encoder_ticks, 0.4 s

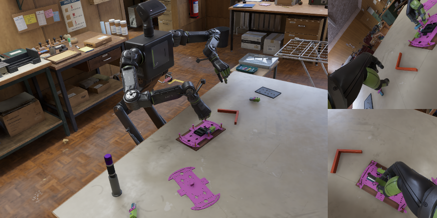R joints 61 43 -61 94 71 -75 56, 514 -150 872, -35 38 -86, 92 -2 -39, 8, tips 16 30 124, 16 60 125, 7 45 62, -10 43 56, -22 42 51. L joints 72 64 -81 133 33 -56 50, 464 168 941, 33 1 -94, -82 49 -29, 22, tips 15 -21 124, 15 -72 126, 7 -43 74, -10 -41 66, -22 -39 59. Torso joints 391. Base. Camera 1262 -1291 1759, -58 63 -52, 77 63 -9
2742,2538,1349,3113,2852,1195,2683,8,16,30,124,16,60,125,7,45,62,-10,43,56,-22,42,51,2862,2775,1128,3558,2421,1406,2618,22,15,-21,124,15,-72,126,7,-43,74,-10,-41,66,-22,-39,59,391,0,0,2048

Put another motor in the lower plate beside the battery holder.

2748,2606,1286,3196,2619,1235,2730,0,17,43,120,18,50,122,7,45,62,-10,43,55,-22,42,51,2892,2890,1130,3483,2704,1428,2480,22,15,-21,125,15,-72,126,7,-43,74,-10,-41,66,-22,-40,60,390,0,0,2048
